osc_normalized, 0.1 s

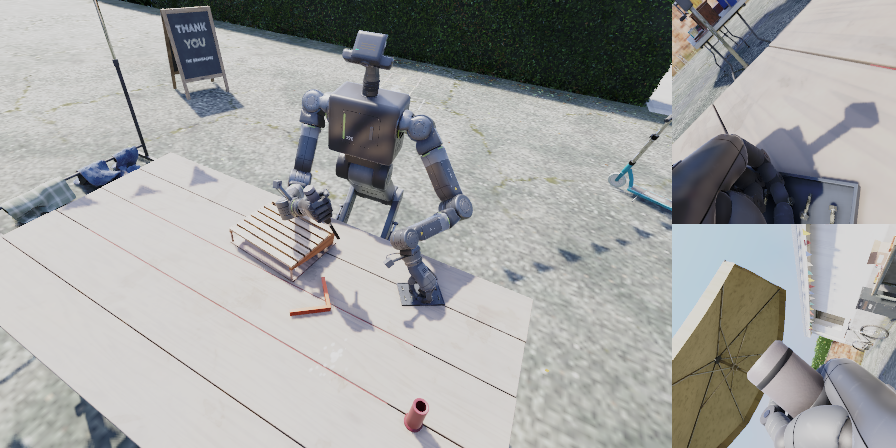R 493 88 327, -42 74 52, 90 42 14, 0, tips 36 65 102, 20 35 72, 5 34 72, -9 29 68, -21 28 67. L 479 415 -3, 3 5 -100, -35 -94 -5, 0, tips 18 -40 104, 20 -53 106, 7 -45 63, -10 -43 56, -22 -42 50. Base. Camera 1292 431 948, -70 -29 -65, -42 90 5

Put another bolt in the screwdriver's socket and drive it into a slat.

[0.003, 0.001, -0.001, 0.000, 0.000, 0.000, 1.00, 0.000, 0.000, 0.000, 0.000, 0.000, 0.000, 0.000, 0.000, 0.000, 0.000, 0.000, 0.000, 0.000, 0.000, 0.000, -0.002, -0.001, 0.032, 0.000, 0.000, 0.000, 1.00, 0.000, 0.000, 0.000, 0.000, 0.000, 0.000, 0.000, 0.000, 0.000, 0.000, 0.000, 0.000, 0.000, 0.000, 0.000, 0.000, 0.000, 0.000]
